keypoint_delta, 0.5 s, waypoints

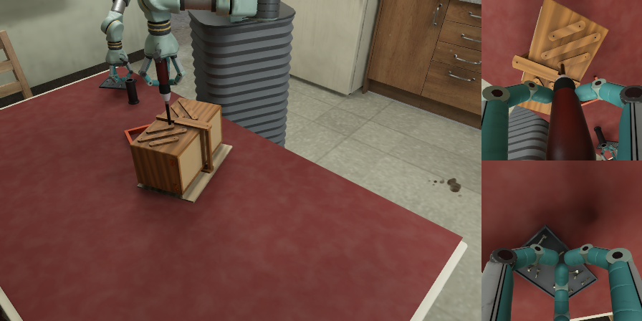R -554 797 1630, -4 99 -10, -98 -5 -18, 9, tips 0 -13 133, 11 6 132, -11 6 133. L -220 514 1032, -2 100 -2, -85 -2 -52, 27, tips 0 27 132, 17 -9 130, -16 -9 130. Base. Camera 835, 0 61 79, 100 1 0

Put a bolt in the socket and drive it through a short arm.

R493491498505500494497502520t500499500i501500501m499500501 L499506501514500507491499492t500483490i483515484m511510491 B500500500
